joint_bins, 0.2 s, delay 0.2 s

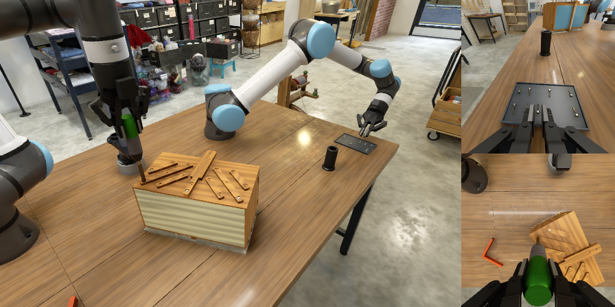R joints 33 -13 103 89 90 33, 319 -96 340, 1 0 -100, 0 100 0, 31. L joints -59 54 61 62 62 19, 579 793 42, 4 -85 -52, -100 -5 0, 10. Camera 854 -306 619, -58 58 -57, 72 70 -3

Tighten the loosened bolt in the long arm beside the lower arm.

128 128 129 129 128 128 63 128 128 128 128 128 128 31
